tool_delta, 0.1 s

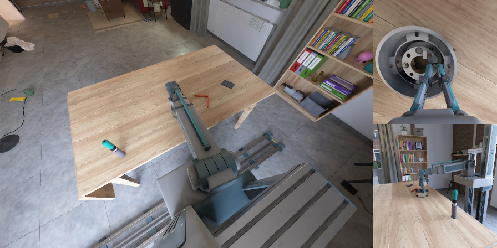R -70 781 600, 10 99 -5, -46 0 -89, 10. Base. Camera 844, 0 85 52, 100 0 0

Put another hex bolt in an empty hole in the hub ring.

R500500503500500500490
